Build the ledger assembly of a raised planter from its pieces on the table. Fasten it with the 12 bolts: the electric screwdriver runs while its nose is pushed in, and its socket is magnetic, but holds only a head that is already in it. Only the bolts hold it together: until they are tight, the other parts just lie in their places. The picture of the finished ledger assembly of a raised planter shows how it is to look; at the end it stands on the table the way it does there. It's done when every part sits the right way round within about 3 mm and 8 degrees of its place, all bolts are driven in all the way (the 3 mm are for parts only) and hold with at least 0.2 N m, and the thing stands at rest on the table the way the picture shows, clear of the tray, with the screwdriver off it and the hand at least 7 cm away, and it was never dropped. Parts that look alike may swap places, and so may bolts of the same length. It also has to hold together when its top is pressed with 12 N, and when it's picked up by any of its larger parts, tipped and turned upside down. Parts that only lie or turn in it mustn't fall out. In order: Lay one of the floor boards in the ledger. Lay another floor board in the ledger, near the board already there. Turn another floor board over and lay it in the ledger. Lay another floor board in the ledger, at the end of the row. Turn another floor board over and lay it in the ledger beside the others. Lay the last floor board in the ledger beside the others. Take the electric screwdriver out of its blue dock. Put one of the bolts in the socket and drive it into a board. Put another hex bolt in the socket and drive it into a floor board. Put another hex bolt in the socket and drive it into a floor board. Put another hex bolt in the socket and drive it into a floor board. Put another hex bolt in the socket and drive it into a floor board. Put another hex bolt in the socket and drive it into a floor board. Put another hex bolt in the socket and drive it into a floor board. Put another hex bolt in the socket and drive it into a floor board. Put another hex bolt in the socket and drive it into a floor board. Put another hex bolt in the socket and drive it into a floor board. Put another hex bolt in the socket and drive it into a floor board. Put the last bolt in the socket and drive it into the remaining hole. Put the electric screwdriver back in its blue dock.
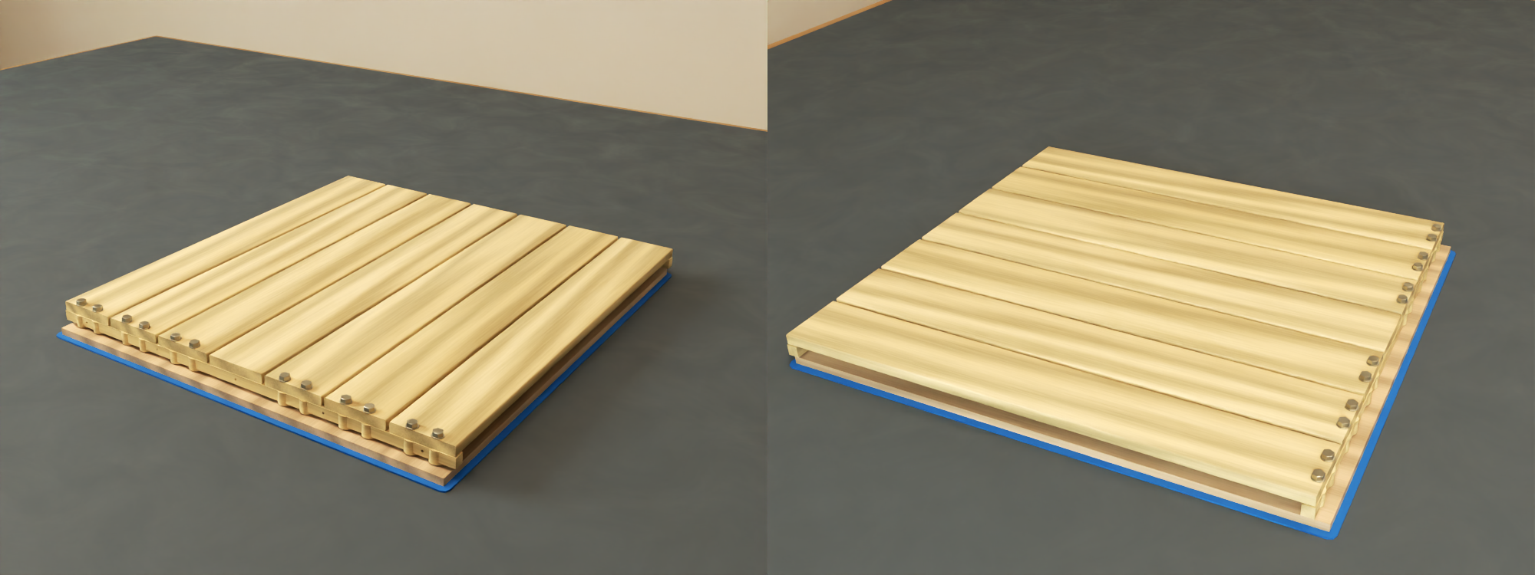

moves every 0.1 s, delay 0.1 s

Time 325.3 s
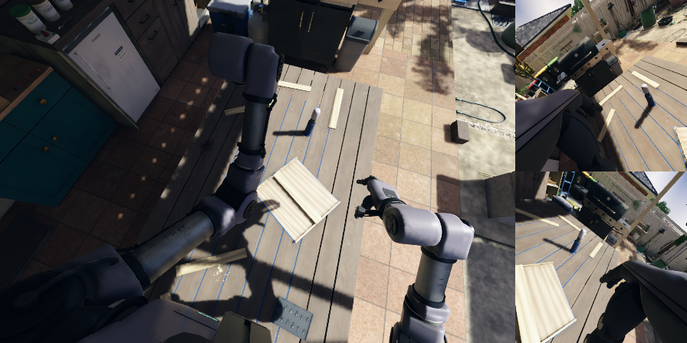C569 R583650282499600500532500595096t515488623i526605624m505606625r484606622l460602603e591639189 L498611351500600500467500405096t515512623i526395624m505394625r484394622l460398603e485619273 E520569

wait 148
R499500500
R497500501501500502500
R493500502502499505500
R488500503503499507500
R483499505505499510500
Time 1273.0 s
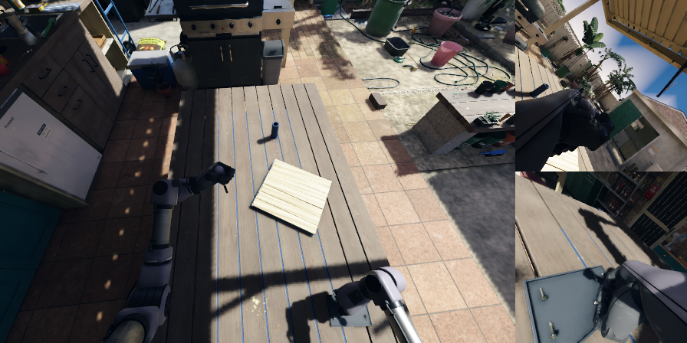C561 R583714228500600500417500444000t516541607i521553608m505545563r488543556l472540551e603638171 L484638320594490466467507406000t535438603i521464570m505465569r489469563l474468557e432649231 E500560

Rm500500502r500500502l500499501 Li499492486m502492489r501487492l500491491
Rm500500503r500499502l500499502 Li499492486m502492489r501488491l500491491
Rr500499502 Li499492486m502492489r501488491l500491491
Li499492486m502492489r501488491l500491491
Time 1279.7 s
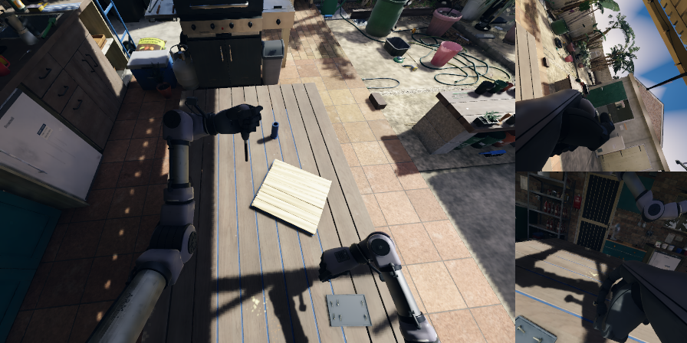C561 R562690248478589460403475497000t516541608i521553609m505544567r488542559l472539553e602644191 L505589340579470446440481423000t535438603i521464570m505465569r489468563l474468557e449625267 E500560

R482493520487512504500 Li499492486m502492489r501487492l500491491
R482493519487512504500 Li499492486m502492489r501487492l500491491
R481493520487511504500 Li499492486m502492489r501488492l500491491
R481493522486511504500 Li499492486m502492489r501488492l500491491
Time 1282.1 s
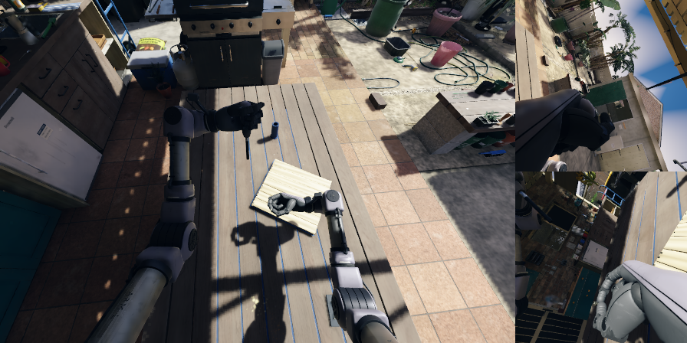C561 R513671303418493443444532577000t516541608i521553609m505544567r488542559l472539553e565651230 L505589341579469446439480423000t535438603i521464570m505465569r489468564l474468558e450624268 E500560

R484495521483506497500 Li499492486m502492489r501488491l500491491
R484495521484507497500 Li499492486m502492489r501488491l500491491
R485495520484507497500 Li499492486m502492489r501488491l500492491
R486495519485506497500 Li499492487m502492489r501488492l500492491
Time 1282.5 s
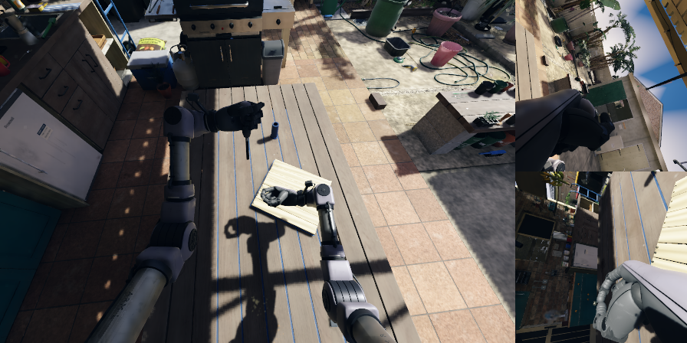C561 R505668312413483455453553570000t516541608i521553609m505544567r488542559l472539553e559650235 L505589341578469446439480423000t535438603i521464570m505465569r489468563l474468558e450624268 E500560

R490496513490504498500 Li499492487m502492489r501487492l500491491
R496498505 Li499492487m502492489r501487492l500491491
Li499492486m502492488r501488492l500491491
Li499492486m502492488r501488491l500491491
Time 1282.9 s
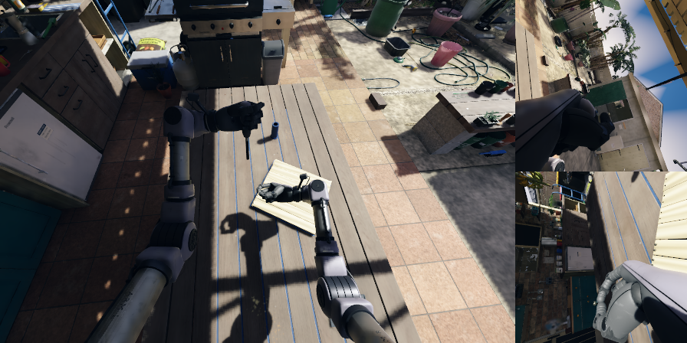C561 R502667317410479461457563565000t516541608i521553609m505544567r488542559l472539553e555648237 L505589341579469446439480423000t535438603i521464570m505465569r489468564l474468557e450624268 E500560

Li499492486m502492489r501488491l500491491
Li499492487m502492489r501488492l500491491
Li499492487m502492489r501487492l500491491
Li499492487m502492489r501487492l500491491
Li499492486m502492489r501488492l500491491
Li499492486m502492489r501488492l500491491
Li499492486m502492489r501488492l500491491
Li499492486m502492489r501488492l500491491
Li499492486m502492489r501488491l500491491
Li499492487m502492489r501488491l500491491
Li499492487m502492489r501488492l500491491
Li499492487m502492489r501487492l500491491
Li499492486m502492489r501487492l500491491
Li499492486m502492489r501488492l500491491
Li499492486m502492489r501488492l500491491
Li499492486m502492489r501488492l500491491
Li499492487m502492489r501488491l500491491
Li499492487m502492489r501488491l500491491
Li499492486m502492489r501488492l500491491
Li499492486m502492489r501487492l500491491
Li499492486m502492489r501487492l500491491
Li499492487m502492489r501488492l500491491
Li499492487m502492489r501488492l500491491
Li499492486m502492489r501488492l500491491
Li499492486m502492489r501488491l500491491
Li499492486m502492489r501488491l500491491
Li499492487m502492489r501488492l500491491
Li499492487m502492489r501487492l500491491
Li499492487m502492490r501487492l500491491
Li499492486m502492490r501488492l500491491
Li499492486m502492490r501488492l500491491
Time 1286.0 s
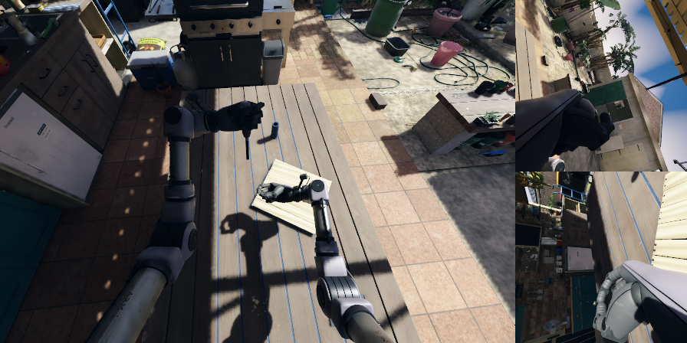C561 R502667317410480461457562565000t516541608i521553609m505544567r488542559l472539553e555649237 L505589341579469446439480423000t535438603i521464570m505465569r489468564l474468557e450624268 E500560

Li499492486m502492489r501488491l500492491
Li499492486m502492489r501488491l500492491
Li499492486m502492489r501488492l500491491
Li499492487m502492489r501487492l500491491
Li499492487m502492489r501487492l500491491
Li499492486m502492489r501488492l500491491
Li499492486m502492489r501488491l500491491
Li499492486m502492489r501488491l500491491
Li499492487m502492489r501488492l500491491
Li499492487m502492489r501487492l500491491
Li499492487m502492489r501487492l500491491
Li499492486m502492489r501488492l500491491
Li499492486m502492489r501488492l500491491
Li499492486m502492489r501488491l500491491
Li499492487m502492489r501488491l500491491
Li499492487m502492489r501488492l500491491
Li499492487m502492489r501487492l500491491
Li499492486m502492489r501487492l500491491
Li499492486m502492489r501488492l500491491
Li499492486m502492489r501488492l500491491
Li499492487m502492489r501488491l500491491
Li499492487m502492489r501488491l500491491
Li499492486m502492489r501488492l500491491
Li499492486m502492489r501487492l500491491
Li499492486m502492489r501487492l500491491
Li499492487m502492489r501488492l500491491
Li499492487m502492489r501488492l500491491
